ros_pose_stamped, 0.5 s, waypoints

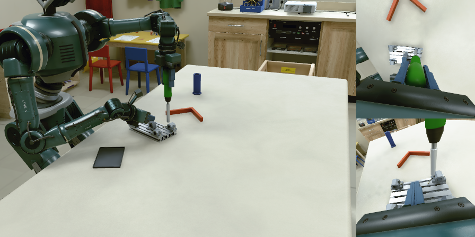R 413 55 65, 30 83 -47, 94 -34 0, 0. L 480 78 216, -1 0 -100, 87 -50 -1, 36. Base. Camera 1052 -1245 682, -34 85 -39, 93 37 -1
right_pose: {position: {x: 0.4130, y: 0.0555, z: 0.0650}, orientation: {x: -0.701, y: -0.493, z: -0.421, w: 0.297}}
right_gripper: {position: 0.0000}
left_pose: {position: {x: 0.4801, y: 0.0783, z: 0.2163}, orientation: {x: -0.865, y: -0.501, z: 0.006, w: 0.001}}
left_gripper: {position: 0.0362}
base: {forward: 0.0000, left: 0.0000, turn_left: 0.000}

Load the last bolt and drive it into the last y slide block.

right_pose: {position: {x: 0.4162, y: 0.0579, z: 0.0910}, orientation: {x: -0.655, y: -0.576, z: -0.399, w: 0.282}}
right_gripper: {position: 0.0170}
left_pose: {position: {x: 0.4667, y: 0.1189, z: 0.2698}, orientation: {x: -0.865, y: -0.501, z: 0.006, w: 0.001}}
left_gripper: {position: 0.0262}
